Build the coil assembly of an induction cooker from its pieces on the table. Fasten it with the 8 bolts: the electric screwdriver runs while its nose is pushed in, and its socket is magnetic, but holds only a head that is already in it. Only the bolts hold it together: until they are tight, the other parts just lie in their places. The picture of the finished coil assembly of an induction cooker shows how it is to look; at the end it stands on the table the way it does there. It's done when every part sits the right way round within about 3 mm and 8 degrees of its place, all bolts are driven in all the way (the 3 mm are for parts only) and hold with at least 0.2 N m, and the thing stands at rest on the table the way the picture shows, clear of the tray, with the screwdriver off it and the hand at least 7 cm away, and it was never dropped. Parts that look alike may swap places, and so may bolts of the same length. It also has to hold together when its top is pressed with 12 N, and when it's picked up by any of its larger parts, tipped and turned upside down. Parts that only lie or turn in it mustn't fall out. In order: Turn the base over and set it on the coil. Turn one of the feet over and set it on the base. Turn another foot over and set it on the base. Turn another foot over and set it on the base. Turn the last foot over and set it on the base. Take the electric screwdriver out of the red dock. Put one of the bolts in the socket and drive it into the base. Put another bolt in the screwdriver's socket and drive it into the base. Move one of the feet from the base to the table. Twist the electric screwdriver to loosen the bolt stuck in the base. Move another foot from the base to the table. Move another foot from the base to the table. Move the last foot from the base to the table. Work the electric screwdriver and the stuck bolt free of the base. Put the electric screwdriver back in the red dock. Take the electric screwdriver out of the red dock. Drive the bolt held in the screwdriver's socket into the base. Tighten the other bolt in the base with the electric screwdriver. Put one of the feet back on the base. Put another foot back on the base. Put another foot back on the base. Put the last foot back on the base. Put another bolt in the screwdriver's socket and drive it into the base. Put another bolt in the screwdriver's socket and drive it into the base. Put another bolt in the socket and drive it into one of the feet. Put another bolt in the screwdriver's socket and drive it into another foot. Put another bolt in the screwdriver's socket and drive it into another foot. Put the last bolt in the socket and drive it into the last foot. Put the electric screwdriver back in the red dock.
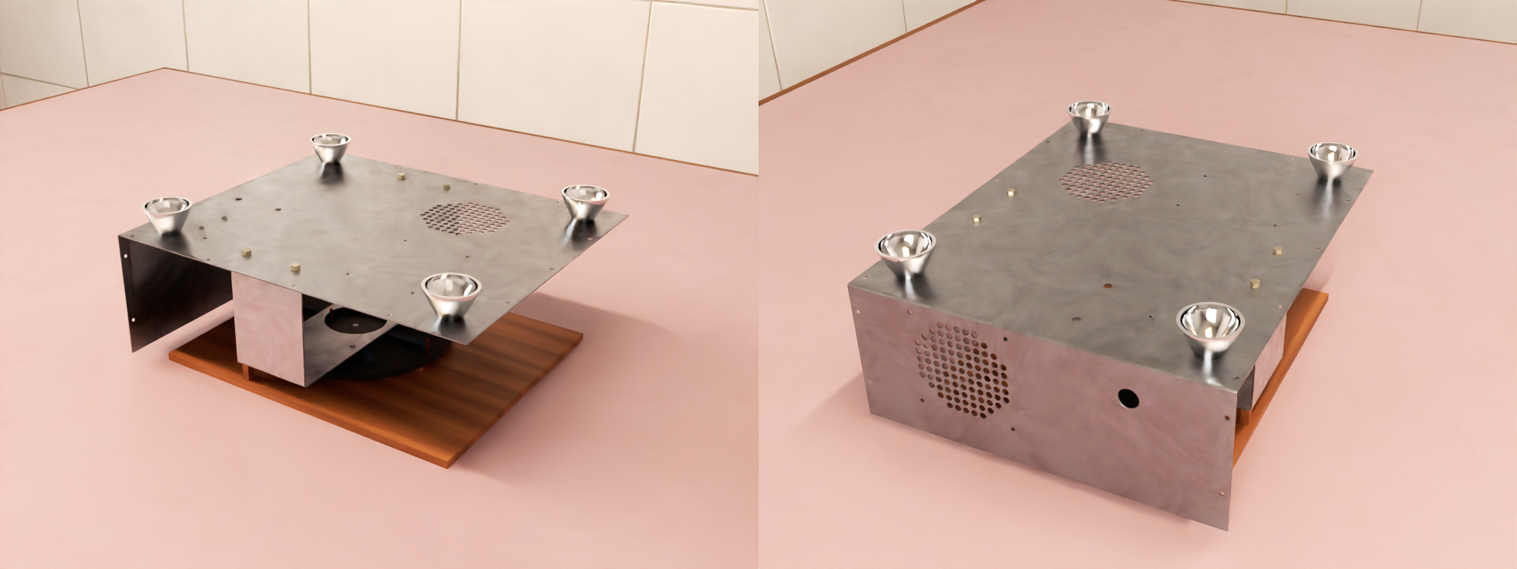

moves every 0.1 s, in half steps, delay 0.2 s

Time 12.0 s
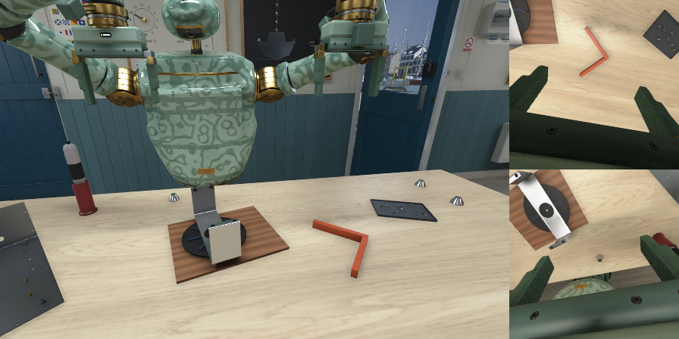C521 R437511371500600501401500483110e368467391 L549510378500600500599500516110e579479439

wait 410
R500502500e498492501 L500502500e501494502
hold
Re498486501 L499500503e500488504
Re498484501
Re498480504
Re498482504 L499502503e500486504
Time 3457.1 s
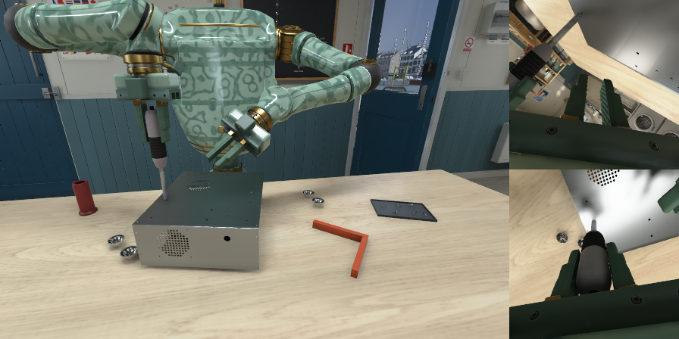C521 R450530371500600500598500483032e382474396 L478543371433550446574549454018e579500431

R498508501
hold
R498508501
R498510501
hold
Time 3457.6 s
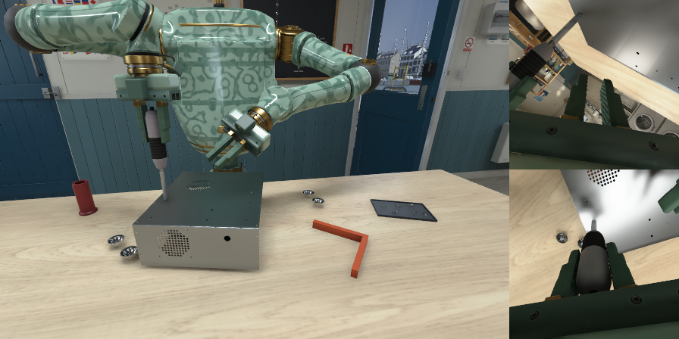C521 R450531371500600500598500483032e382474396 L478543371432550446574549454018e579500431

hold
hold
hold
hold
hold
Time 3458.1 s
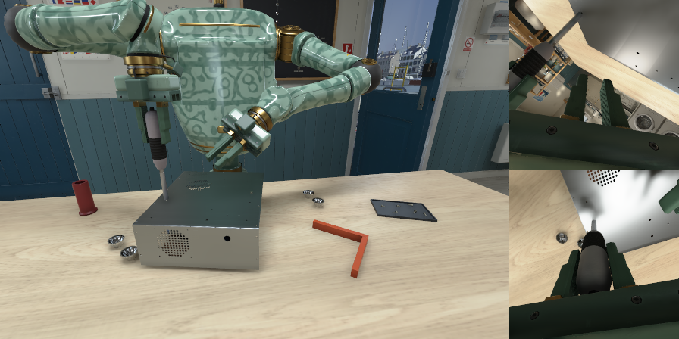C521 R450531371500600500598500483032e382474396 L478543371433550446574549454018e579500431

hold
R498508501
hold
R498510501
hold
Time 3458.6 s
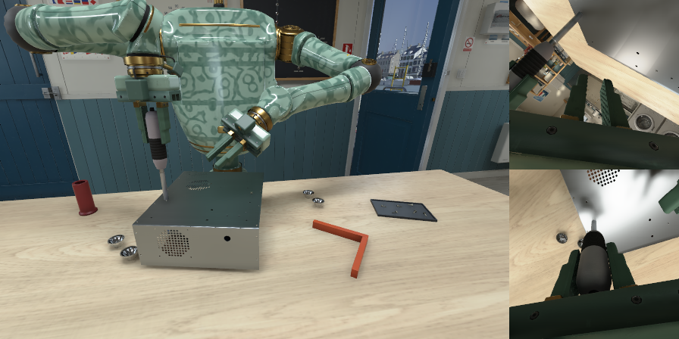C521 R450531371500600500598500483032e382474396 L478543371433550446574549454018e579500431

hold
hold
hold
hold
hold
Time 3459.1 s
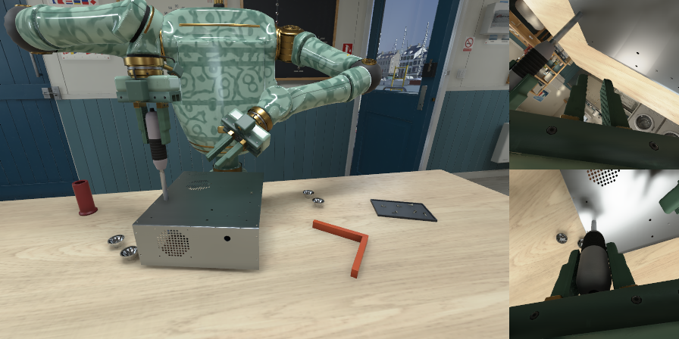C521 R450531371500600500598500483032e382474396 L478543371433550446574549454018e579500431

R498510501
hold
hold
hold
hold
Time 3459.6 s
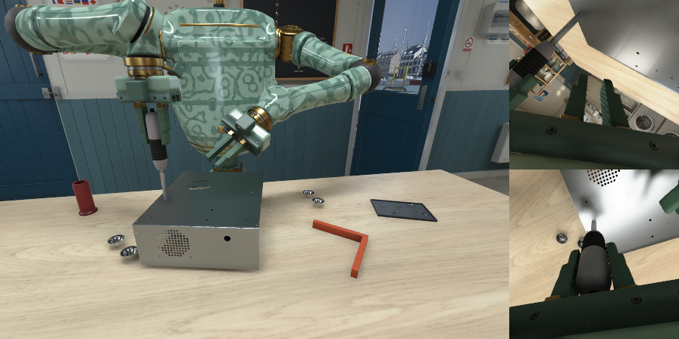C521 R450532371500600500598500483032e382474396 L478543371433550446574549454018e579500431

hold
hold
hold
R498510501
hold
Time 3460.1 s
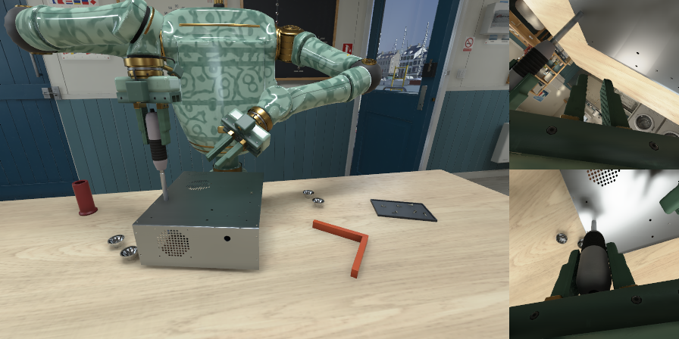C521 R450532371500600500598500483032e382474396 L478543371433550446574549454018e579500431

hold
hold
hold
R498508501
R498500501
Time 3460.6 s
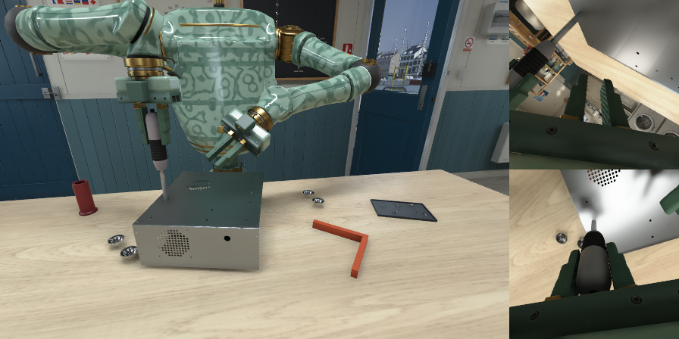C521 R450532371500600500598500483032e382474396 L478543371433550446574549454018e579500431

R498488501
R498470501
R498450501
R500450500
R500466500
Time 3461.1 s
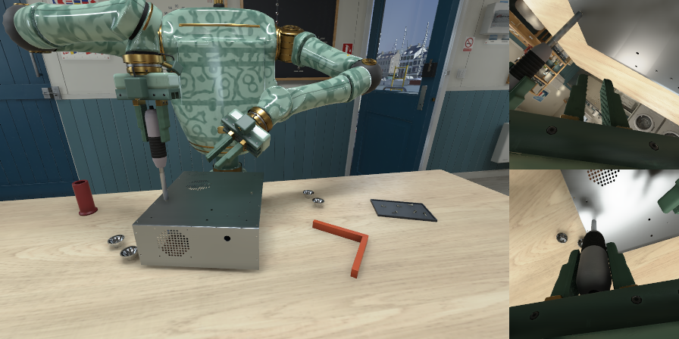C521 R450527371500600500598500483032e382471396 L478543371433550446574549454018e579500431

R500482500
hold
hold
hold
hold
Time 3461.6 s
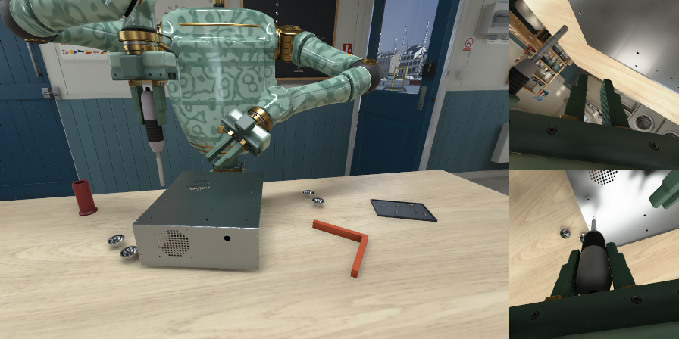C521 R450521371499600500598501483032e382468396 L478543371433550446574549454018e579500431

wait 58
R501496502
R501496502497496499500
R501502502497494499500
R500510500500494500500
R500514500
R501514502500498500500
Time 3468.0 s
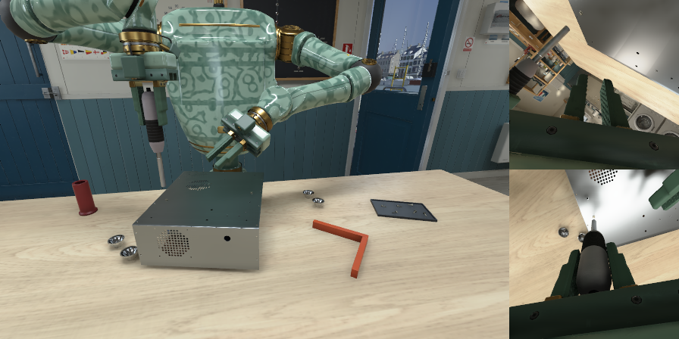C521 R450523371500600499599500486032e382469396 L478543371433550446574549454018e579500431

R501508502
hold
hold
R499498503
hold
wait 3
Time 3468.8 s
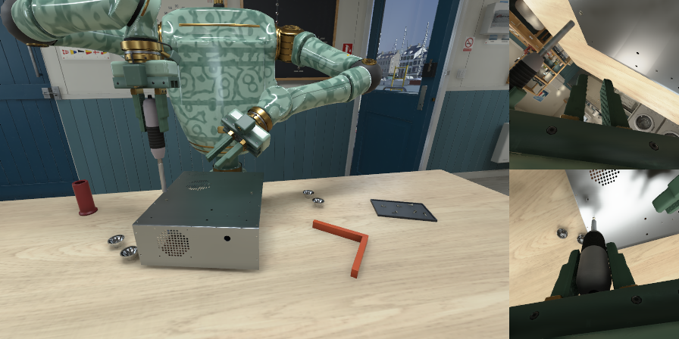C521 R450525371500600499599500487032e382470396 L478543371433550446574549454018e579500431

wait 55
R499502503
R499506503
R501512502
R501514502
R501512502
R499508503
R499506503
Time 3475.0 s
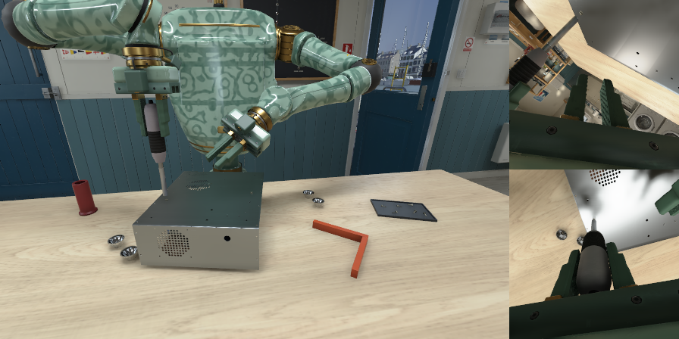C521 R450528371500600499599500487032e382472396 L478543371433550446574549454018e579500431

R500504500
R500502500
R501502502
hold
R500500500
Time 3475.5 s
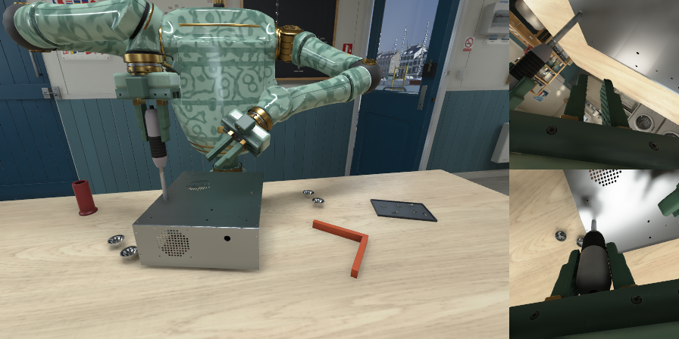C521 R450530371500600499599500487032e382473396 L478543371433550446574549454018e579500431

R500500500
hold
hold
hold
hold
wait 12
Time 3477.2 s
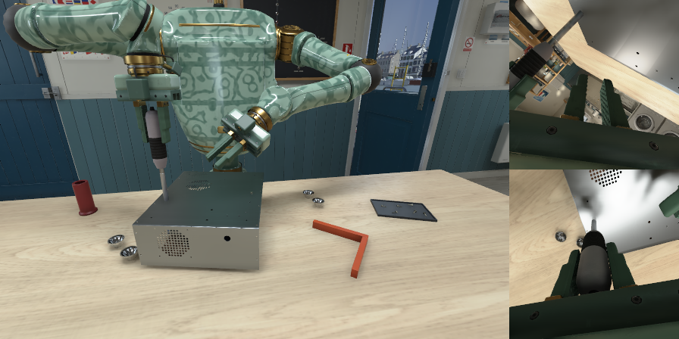C521 R450531371500600500599500487032e382474396 L478543371433550446574549454018e579500431

hold
R499502503
R499506503
R500508500
R500508500
hold
R500506500
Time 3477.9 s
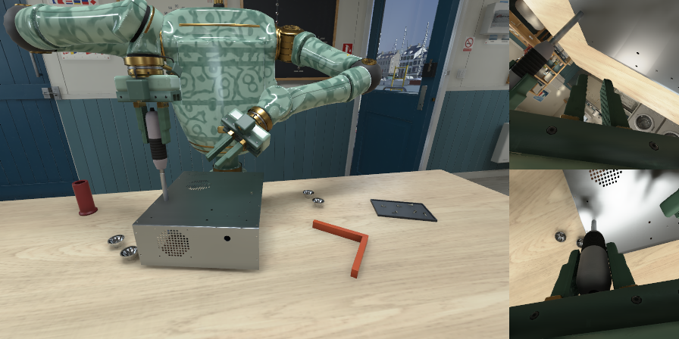C521 R450531371500600499599500488032e382474396 L478543371433550446574549454018e579500431

R500508500
hold
hold
R500508500
hold
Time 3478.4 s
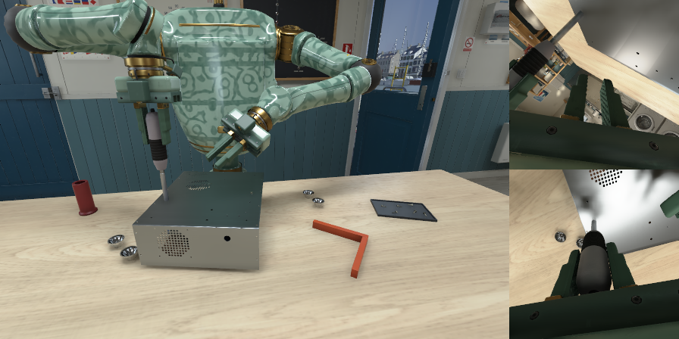C521 R450532371500600499599500487032e382474396 L478543371433550446574549454018e579500431

hold
R500508500
hold
R498510501
hold
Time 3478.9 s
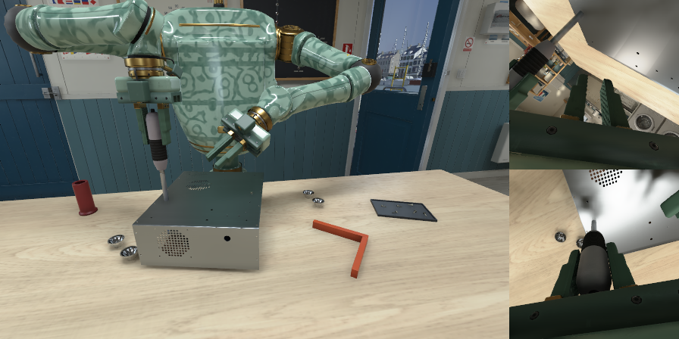C521 R450532371500600499599500487032e382474396 L478543371433550446574549454018e579500431

hold
R500508500
hold
R500510500
hold
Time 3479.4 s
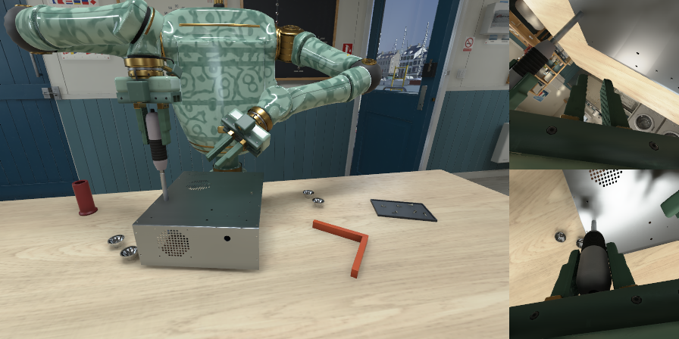C521 R450532371500600499599500487032e382474396 L478543371433550446574549454018e579500431

hold
R500508500
hold
hold
hold
